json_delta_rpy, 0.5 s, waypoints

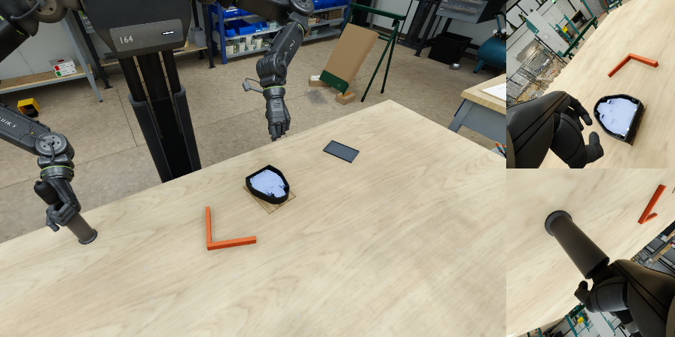R 434 -384 119, 65 -72 -24, 57 67 -47, 0, tips 32 47 91, 16 29 65, 4 30 62, -8 26 58, -20 29 53. L 430 232 151, 1 0 -100, -94 33 -1, 5, tips 15 -27 90, 15 -52 92, 6 -37 62, -8 -34 55, -18 -33 50. Base. Camera 943 -116 617, -63 34 -70, 49 87 -1

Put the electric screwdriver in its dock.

{"right": {"position": {"x": 0.1, "y": -0.1, "z": -0.4}, "rotation": {"roll": -0.1, "pitch": 0.1, "yaw": 0.0}, "grip": 1.00, "thumb": {"thumb_x": -20.0, "thumb_y": -60.9, "thumb_z": 10.9}, "index": {"index_x": 1.4, "index_y": 59.8, "index_z": 38.6}, "middle": {"middle_x": -0.6, "middle_y": 52.7, "middle_z": 44.1}, "ring": {"ring_x": -2.8, "ring_y": 61.6, "ring_z": 45.4}, "little": {"little_x": -3.2, "little_y": 53.7, "little_z": 34.8}}, "left": {"position": {"x": 0.3, "y": -0.1, "z": -0.1}, "thumb": {"thumb_x": 0.1, "thumb_y": 0.5, "thumb_z": 0.3}, "middle": {"middle_x": -0.1, "middle_y": -0.3, "middle_z": -0.6}, "ring": {"ring_x": 0.0, "ring_y": -0.2, "ring_z": -0.4}, "little": {"little_x": 0.1, "little_y": -0.2, "little_z": -0.4}}, "base": {"forward": 0.1, "left": 0.1, "turn_left": 0.0}}
